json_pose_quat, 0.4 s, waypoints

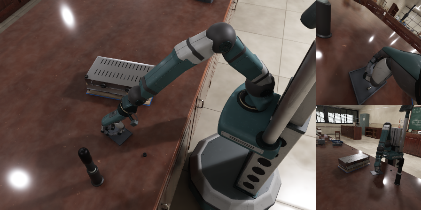R 496 454 16, -9 16 -98, 86 51 1, 0, tips 18 40 106, 19 52 108, 7 44 66. Base. Camera 13 847 944, 34 -53 -78, -84 -53 -1
{"arm": {"position": [0.496, 0.454, 0.016], "rotation": [0.077, -0.494, -0.865, -0.048], "gripper": 0.000, "thumb": [0.018, 0.040, 0.106], "index": [0.019, 0.052, 0.108], "middle": [0.007, 0.044, 0.066]}, "base": [0.000, 0.000, 0.000]}

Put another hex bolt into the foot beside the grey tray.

{"arm": {"position": [0.439, 0.477, 0.013], "rotation": [0.137, -0.522, -0.836, -0.096], "thumb": [0.018, 0.042, 0.105], "index": [0.019, 0.050, 0.107]}}
